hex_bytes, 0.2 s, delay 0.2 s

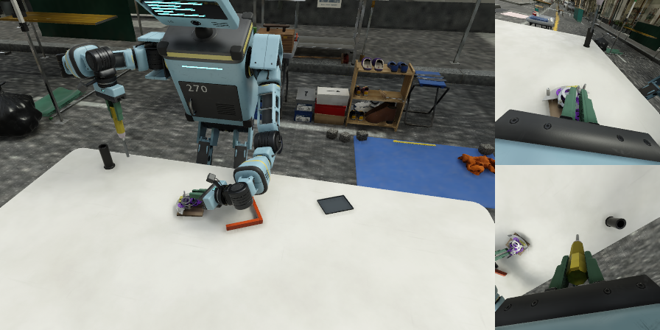R -490 522 1036, 0 100 0, -83 0 56, 28. L -200 745 850, -83 34 44, 47 0 88, 8. Base. Camera 818, 0 59 81, 100 1 0

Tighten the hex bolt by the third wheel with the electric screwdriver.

7F2602827800800800FEE800800800800800800EB3800800800
